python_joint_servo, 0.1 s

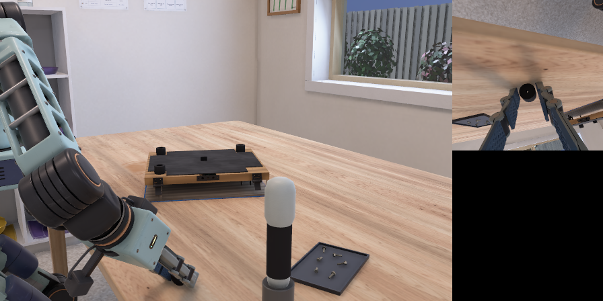R joints 87 68 4 57 37 80 50, 251 -553 25, 61 35 -71, -50 87 0, 33. Torso joints 277. Base. Camera 5 -1142 375, 48 84 -24, 87 -50 -1
arm.servo_j([1.525, 1.189, 0.068, 0.988, 0.642, 1.399, 0.875])
arm.gripper.move(0.033)
torso.move(0.277)
base.move(0.000, 0.000, 0.000)

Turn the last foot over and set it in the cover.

arm.servo_j([1.509, 1.157, 0.056, 1.028, 0.630, 1.363, 0.878])
arm.gripper.move(0.036)
